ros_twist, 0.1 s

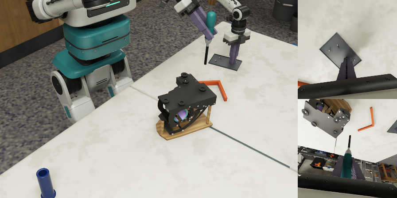R 517 198 340, 66 26 -70, -37 93 0, 29. L 393 551 15, 2 0 -100, 18 98 0, 2. Base. Camera 1258 -737 971, -59 51 -63, 64 77 2

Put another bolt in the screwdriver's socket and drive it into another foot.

right_twist: {linear: {x: 0.000, y: 0.000, z: 0.000}, angular: {x: 0.00, y: 0.00, z: 0.00}}
right_gripper: {position: 0.000}
left_twist: {linear: {x: 0.002, y: -0.005, z: 0.045}, angular: {x: 0.00, y: 0.00, z: 0.00}}
left_gripper: {position: 0.000}
cmd_vel: {linear: {x: 0.000, y: 0.000}, angular: {z: 0.00}}
